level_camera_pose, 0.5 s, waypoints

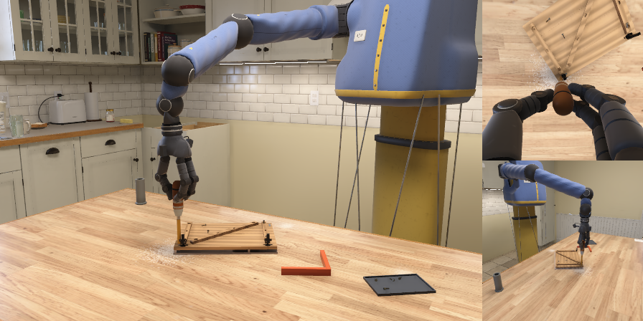R -189 338 1241, 5 100 0, 82 -4 -57, 18, tips 0 -24 175, 15 18 177, -15 13 176. Base. Camera 523, 0 19 98, 100 0 0
R453585560505600500582496443018t500500500i500500500m500500500 B500500500

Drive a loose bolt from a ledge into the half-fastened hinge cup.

R453585560505600500582496443003t500521491i500479491m500490496
